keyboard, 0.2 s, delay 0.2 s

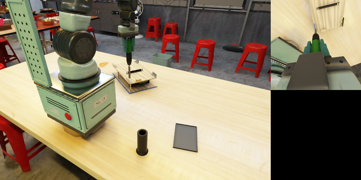R -38 312 946, 0 100 0, 90 0 43, 30. Camera 579, 0 51 86, 100 1 0

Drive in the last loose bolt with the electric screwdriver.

> d1 f1 s1 x10
